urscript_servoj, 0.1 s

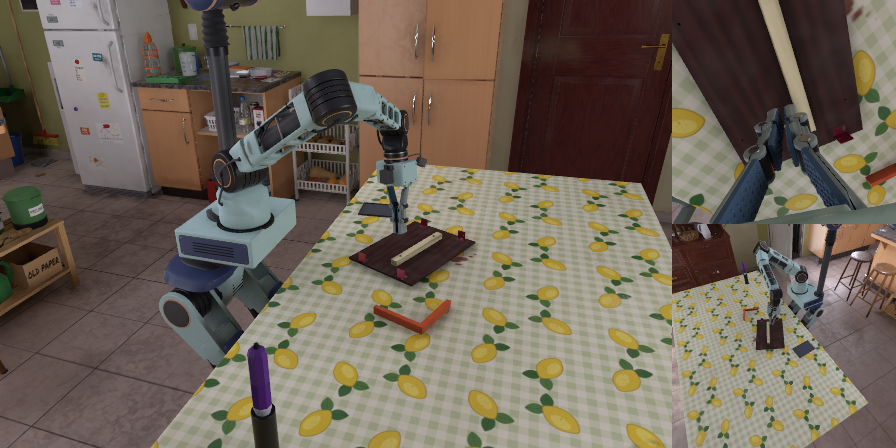R joints 25 54 80 120 111 -73 -154, 400 187 94, 12 -14 -98, 87 -46 17, 5. Torso joints 279. Base. Camera 677 -1083 726, -31 85 -43, 94 33 -3
servoj([0.4400, 0.9474, 1.3984, 2.0972, 1.9332, -1.2779, -2.6793])
rq_move(245)
set_torso([0.279])
set_base([0.000, 0.000, 0.0000])

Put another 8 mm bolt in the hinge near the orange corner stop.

servoj([0.5354, 0.9976, 1.3869, 2.0406, 1.9640, -1.3292, -2.8640])
rq_move(255)
set_torso([0.277])
